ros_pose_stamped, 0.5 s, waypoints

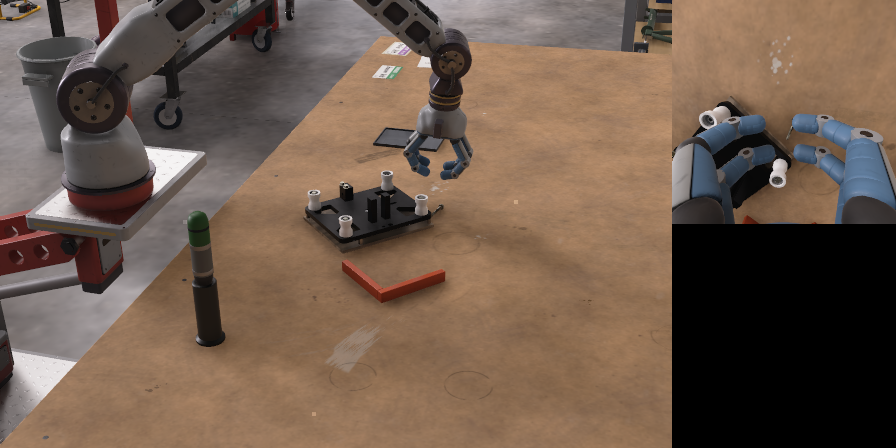R 862 266 74, -10 7 -99, 99 4 -10, 26, tips 19 -25 131, 18 16 131, -18 18 131, -18 -18 131. Base. Camera 1271 -1524 928, -29 84 -46, 95 31 -4
pose: {position: {x: 0.8621, y: 0.2660, z: 0.0742}, orientation: {x: -0.691, y: -0.720, z: 0.013, w: 0.060}}
gripper: {position: 0.0257}
thumb: {thumb_x: 0.0185, thumb_y: -0.0254, thumb_z: 0.1309}
index: {index_x: 0.0184, index_y: 0.0163, index_z: 0.1310}
middle: {middle_x: -0.0184, middle_y: 0.0178, middle_z: 0.1308}
ring: {ring_x: -0.0184, ring_y: -0.0179, ring_z: 0.1308}
base: {forward: 0.0000, left: 0.0000, turn_left: 0.000}

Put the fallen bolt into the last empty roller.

pose: {position: {x: 0.8723, y: 0.2668, z: 0.0419}, orientation: {x: -0.770, y: -0.632, z: 0.016, w: 0.087}}
gripper: {position: 0.0138}
thumb: {thumb_x: 0.0185, thumb_y: -0.0143, thumb_z: 0.1310}
index: {index_x: 0.0184, index_y: 0.0146, index_z: 0.1301}
middle: {middle_x: -0.0184, middle_y: 0.0141, middle_z: 0.1310}
ring: {ring_x: -0.0184, ring_y: -0.0142, ring_z: 0.1309}
